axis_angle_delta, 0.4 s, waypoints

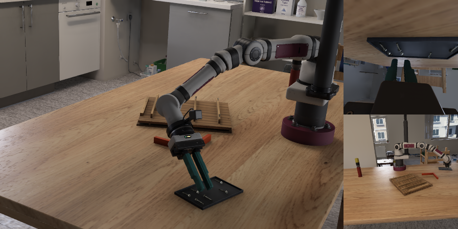R 102 587 33, -69 44 -57, -53 -85 -1, 13. Camera -309 1556 567, 44 -84 -32, -87 -49 6

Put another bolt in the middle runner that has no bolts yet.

position: -0.4 0.1 -0.3; rotation: 0.63 0.50 -0.59 0.2
